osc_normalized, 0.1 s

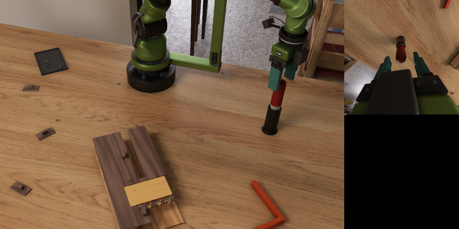R 140 431 195, 0 -1 -100, 87 -50 0, 62. Camera 1050 395 856, -70 -21 -68, -29 96 1

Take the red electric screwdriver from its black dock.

[0.000, 0.000, -0.003, 0.000, 0.000, 0.000, -0.33]
